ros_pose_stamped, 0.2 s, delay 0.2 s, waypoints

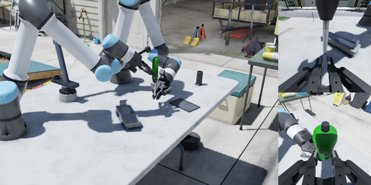R 466 154 220, 54 58 -61, 74 -67 2, 31. L 473 194 82, 12 -91 -40, -99 -13 0, 12. Camera 1243 -1134 758, -51 76 -40, 83 56 2
right_pose: {position: {x: 0.4656, y: 0.1535, z: 0.2200}, orientation: {x: -0.818, y: -0.367, z: -0.408, w: 0.173}}
right_gripper: {position: 0.0314}
left_pose: {position: {x: 0.4732, y: 0.1937, z: 0.0817}, orientation: {x: 0.630, y: -0.549, z: 0.413, w: 0.363}}
left_gripper: {position: 0.0120}

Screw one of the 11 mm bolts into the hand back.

right_pose: {position: {x: 0.4654, y: 0.0997, z: 0.2293}, orientation: {x: -0.818, y: -0.367, z: -0.408, w: 0.173}}
right_gripper: {position: 0.0217}
left_pose: {position: {x: 0.4763, y: 0.2198, z: 0.0911}, orientation: {x: 0.630, y: -0.549, z: 0.412, w: 0.362}}
